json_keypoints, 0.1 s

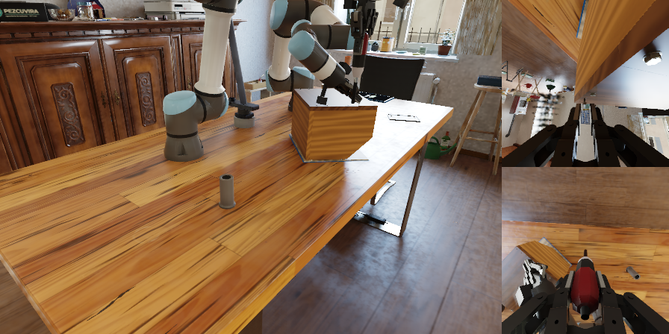R 635 -265 420, 0 0 -100, 6 -100 0, 30. L 556 -68 238, 40 68 -62, -87 49 -3, 13. Camera 989 -1130 489, -58 69 -43, 77 64 1
{"right": {"points": [634.1, -265.2, 540.0, 633.3, -240.0, 420.0, 636.1, -290.2, 420.0]}, "left": {"points": [508.2, -149.3, 311.8, 542.0, -60.0, 237.2, 571.0, -76.3, 238.3]}}

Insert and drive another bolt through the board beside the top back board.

{"right": {"points": [624.4, -231.2, 540.0, 623.9, -211.1, 420.1, 626.1, -251.0, 420.0]}, "left": {"points": [508.4, -130.8, 323.5, 543.6, -44.8, 246.1, 570.1, -59.2, 248.1]}}
